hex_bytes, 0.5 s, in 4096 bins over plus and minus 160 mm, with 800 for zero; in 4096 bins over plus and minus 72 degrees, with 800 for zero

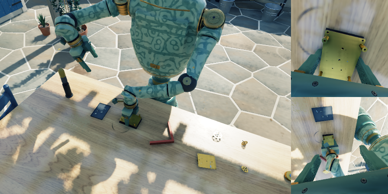R -245 631 830, 38 92 7, 18 -15 97, 90. L -57 960 741, 0 100 1, 40 -1 91, 76. Base. Camera 983, 2 72 69, 100 -3 0

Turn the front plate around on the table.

8008008008008008002EC8027FB80E8008008002C5800800800
